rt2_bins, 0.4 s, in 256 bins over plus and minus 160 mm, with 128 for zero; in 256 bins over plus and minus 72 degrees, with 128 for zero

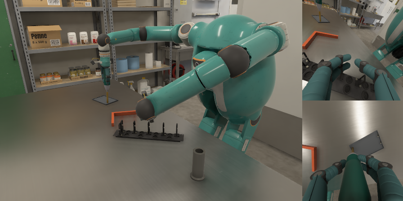R 464 -473 906, 1 -2 -100, -16 -99 1, 25, tips 0 -22 145, 12 19 146, -12 22 146. L 438 -8 864, -53 -71 -47, -85 48 23, 8, tips 0 13 146, 12 -12 147, -12 -13 147. Base. Camera 889 732 1259, -48 -80 -36, -85 52 -2

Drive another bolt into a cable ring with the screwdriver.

0 128 129 129 128 128 142 234 128 128 128 128 129 129 128 128 128 128 128 128 128 128 128 238 128 128 128 128 128 128 128 128 128 128 128 128
